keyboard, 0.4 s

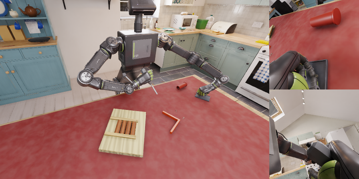R 126 459 872, 49 9 87, 66 -69 -30, 0, tips 16 41 122, 17 68 124, 6 43 77, -10 38 74, -22 36 71. L 608 683 869, -1 100 0, 100 1 -8, 0, tips 18 -40 105, 19 -53 106, 7 -45 63, -10 -42 56, -22 -42 51. Base. Camera 681, 2 58 81, 100 -3 0

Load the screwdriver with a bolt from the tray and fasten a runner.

-
